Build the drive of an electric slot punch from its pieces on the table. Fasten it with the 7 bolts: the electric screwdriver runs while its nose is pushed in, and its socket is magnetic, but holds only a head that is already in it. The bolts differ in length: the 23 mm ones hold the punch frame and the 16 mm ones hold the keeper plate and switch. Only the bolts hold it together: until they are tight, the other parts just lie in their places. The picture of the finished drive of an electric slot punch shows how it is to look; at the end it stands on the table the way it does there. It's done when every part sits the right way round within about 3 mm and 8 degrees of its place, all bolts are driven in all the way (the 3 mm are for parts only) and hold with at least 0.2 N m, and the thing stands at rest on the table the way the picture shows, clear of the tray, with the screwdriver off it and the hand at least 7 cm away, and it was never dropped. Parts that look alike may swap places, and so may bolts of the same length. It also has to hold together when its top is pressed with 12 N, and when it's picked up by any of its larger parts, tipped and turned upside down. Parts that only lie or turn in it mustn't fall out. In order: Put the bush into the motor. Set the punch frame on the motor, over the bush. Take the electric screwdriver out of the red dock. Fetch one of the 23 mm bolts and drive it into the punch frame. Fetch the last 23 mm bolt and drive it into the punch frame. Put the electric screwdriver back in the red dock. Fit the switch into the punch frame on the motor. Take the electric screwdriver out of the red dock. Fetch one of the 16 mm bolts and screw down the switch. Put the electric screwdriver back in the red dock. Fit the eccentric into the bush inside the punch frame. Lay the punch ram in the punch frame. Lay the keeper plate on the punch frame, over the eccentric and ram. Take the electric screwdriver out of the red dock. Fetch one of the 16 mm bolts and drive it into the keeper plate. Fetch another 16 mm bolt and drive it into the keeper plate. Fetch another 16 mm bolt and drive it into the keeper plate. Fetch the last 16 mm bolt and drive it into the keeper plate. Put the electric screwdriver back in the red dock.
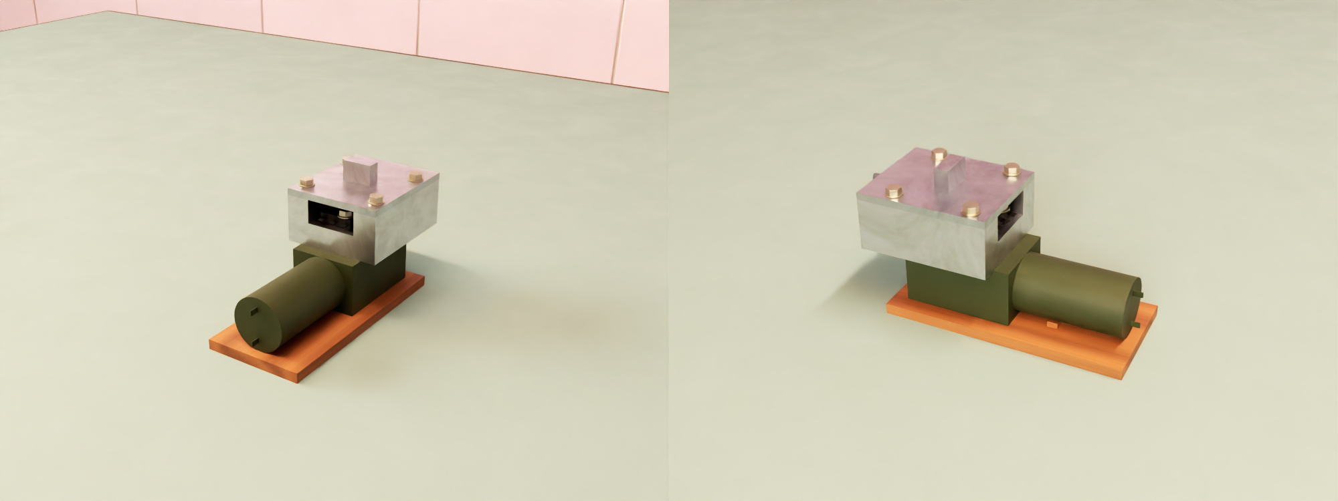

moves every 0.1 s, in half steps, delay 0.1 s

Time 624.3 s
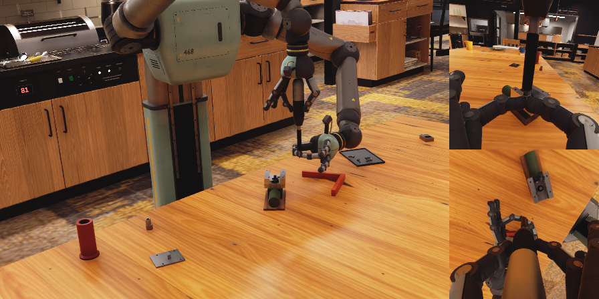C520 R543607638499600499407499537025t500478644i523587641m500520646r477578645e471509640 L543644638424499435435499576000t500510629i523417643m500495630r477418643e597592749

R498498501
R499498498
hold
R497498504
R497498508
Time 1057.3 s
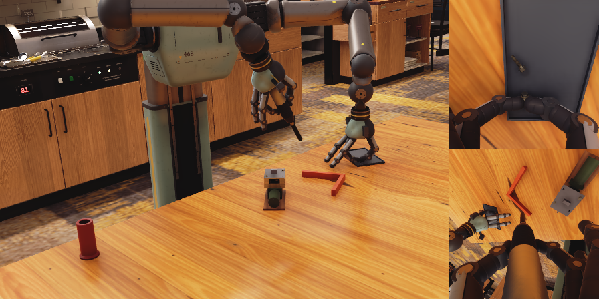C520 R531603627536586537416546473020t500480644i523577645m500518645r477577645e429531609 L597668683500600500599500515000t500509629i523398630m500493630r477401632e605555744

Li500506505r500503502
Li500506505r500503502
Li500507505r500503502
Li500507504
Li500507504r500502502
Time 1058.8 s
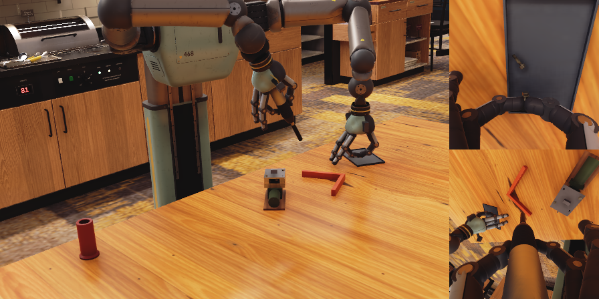C520 R531603627536586537416546473020t500480644i523577645m500518645r477577645e429531609 L597664683500600500599500515000t500509629i523416642m500493630r477409638e605553745

hold
Rm500461476
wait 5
Lm500505497
hold
hold
hold
hold
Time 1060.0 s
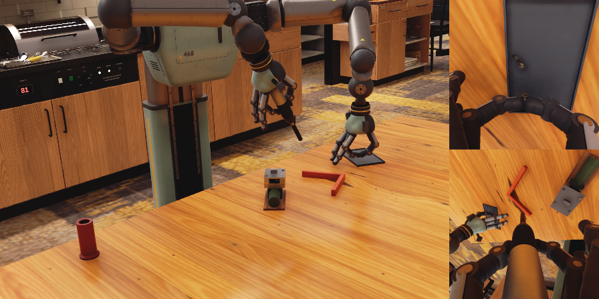C520 R531603627536586537416546473020t500480644i523577645m500518645r477577645e429531609 L597664683500600500599500515000t500509629i523418643m500493630r477410639e605553745

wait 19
Lt500498500
hold
hold
Lt500497499m500505497
Lt500497497m500503499
hold
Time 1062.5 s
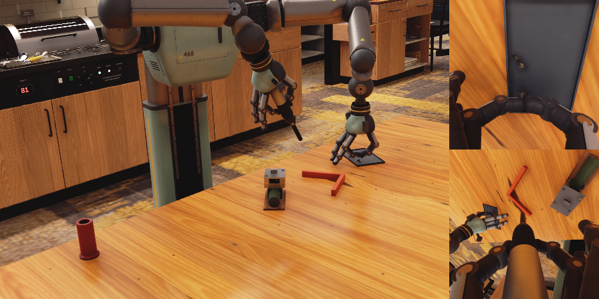C520 R531603627536586537416546473020t500480644i523577645m500518645r477577645e429531609 L597664683500600500599500515000t500509629i523418643m500495629r477410639e605553745

Lt500497498
Lm500503499
hold
hold
hold
hold
hold
hold
hold
hold
hold
hold
hold
hold
hold
hold
hold
Rt500525489
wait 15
R490496498
R481496494500502500500
R462498481500504504500
R442498468497506508500
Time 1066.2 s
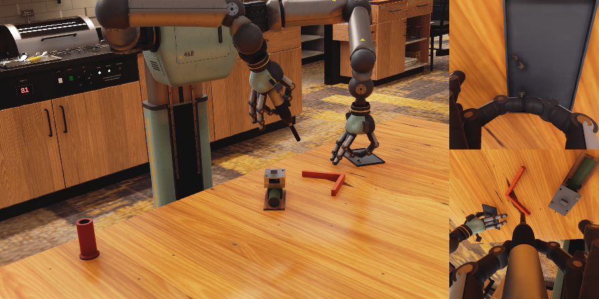C520 R528603626535586536415546474020t500480644i523577645m500518645r477577645e427532609 L597664683500600500599500515000t500508629i523418643m500495629r477410639e605553745

R425498456495506509500e455482499
R413498449496506511500
R408498447496508511500
R407500450496508511500
R408500451496508511500
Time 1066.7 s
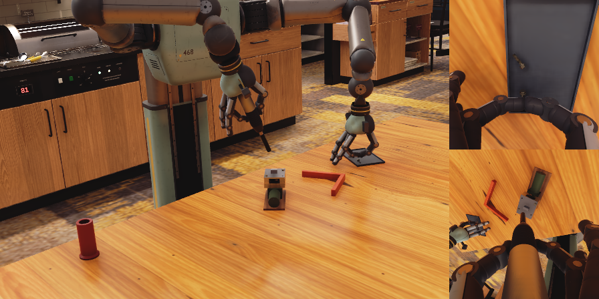C520 R506604612530590531410537479020t500480644i523577645m500518645r477577645e413528609 L597664683500600500599500515000t500508629i523418643m500495629r477410639e605552745

R408500451494508512500
R409500451494508512500
R408500449494510512500e461488512
R408502449494510512500
R411500450494508512500
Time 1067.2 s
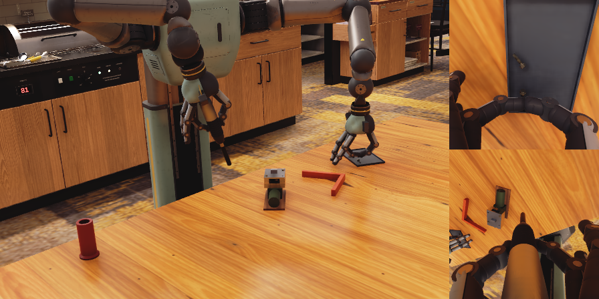C520 R481605598522594525405526485020t500480644i523577645m500518645r477577645e398526612 L597664683500600500599500515000t500508629i523418643m500495629r477410639e605552745

R411500450494508512500
R408500449494508512500e477482516
R408500449494510512500e479476517
R413496449494510510500
R413498449494508510500
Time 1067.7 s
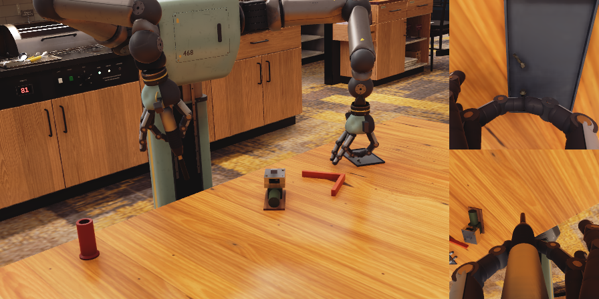C520 R456606583515597519402516493020t500480644i523577645m500518645r477577645e388524616 L597664683500600500599500515000t500508629i523418643m500495629r477410639e605553745

R414502451494508510500
R411502450492510511500
R411502454492510511500e492496506
R411500454494510510500
R412498452492510511500
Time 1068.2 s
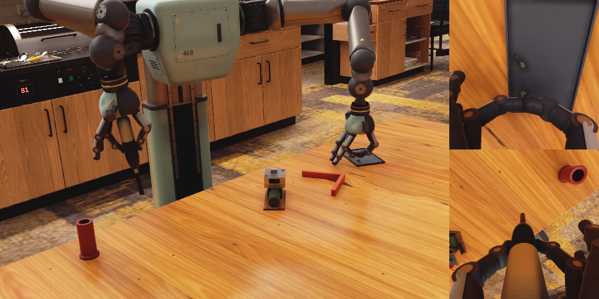C520 R432607569508599512400508501020t500480644i523577645m500517645r477577645e382524619 L596664683500600500599500515000t500508629i523418643m500495629r477410639e605553745

R412498452492508511500
R413500453494508510500
R424504459494508510500
R444506467495506507500
R465506479495504504500
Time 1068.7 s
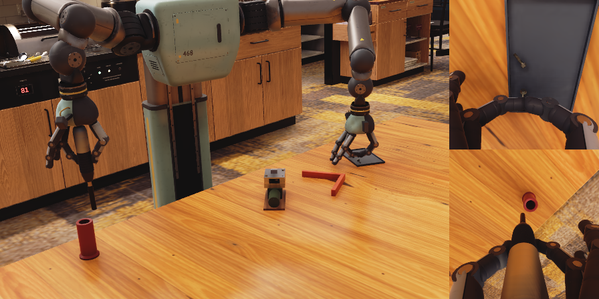C520 R409609556500600506400500509020t500480644i523577645m500517645r477577645e381525619 L596664683500600500599500515000t500508629i523418643m500495629r477410639e605553745

R485506492
R495504498
hold
hold
hold
hold
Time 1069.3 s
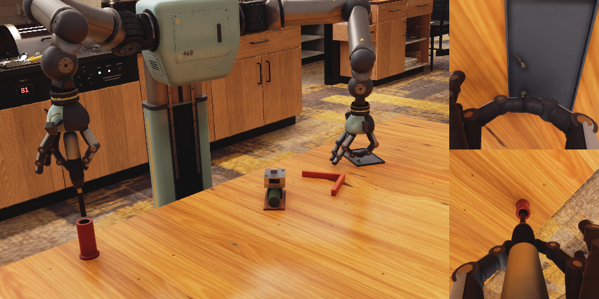C520 R406610553499600505400498510020t500480644i523577645m500517645r477577645e381526618 L596664683500600500599500515000t500508629i523418643m500495629r477410639e605553745

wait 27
R500498504498500501500
R500504504
R499522507497500499500
R499542507496500500500
R496558506
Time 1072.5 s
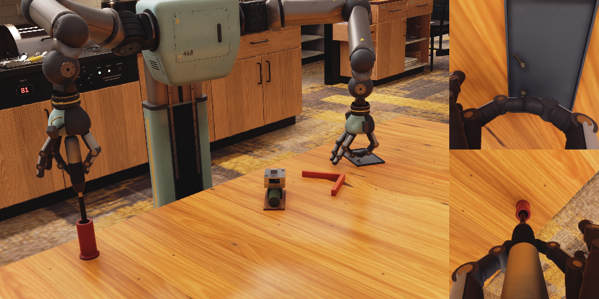C520 R405614554499600503401498510020t500480644i523577645m500517645r477577645e380527618 L597664683500600500599500515000t500508629i523418643m500495629r477410639e605553745

R497568504
R499566503
R502556504e503536488
R502538504
R500524504
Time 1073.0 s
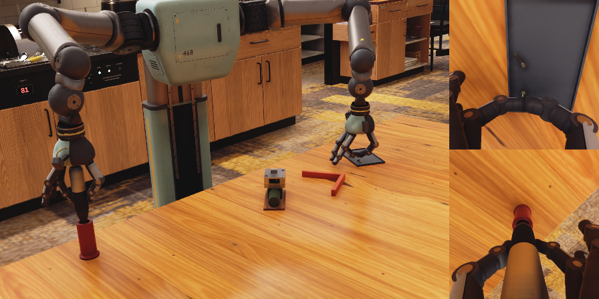C520 R405632554498600503400498510020t500480644i523577645m500517645r477577645e378536617 L596664683500600500599500515000t500508629i523418643m500495629r477410639e605553745

R500510504e503516496
R500502504
R499498503
hold
hold
R499498503
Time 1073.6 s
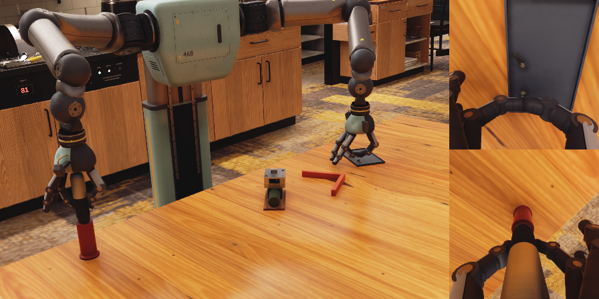C520 R405635554499600503400498510020t500480644i523577645m500517645r477577645e377540616 L597664683500600500599500515000t500508629i523418643m500495629r477410639e605553745

Rt500524489m500463478
R499500503t500512496m500480492
Rt500499500m500499500
Rm500501500
hold
Rt500500499
Rt500499500i500502499m500501500r500502499
Rt500495500i500505498m500506500r500505498
Rt500489501i500513493m500511501r500514492
Rt500486501i500514492m500513501r500517490
Ri500513492m500511501r500516490
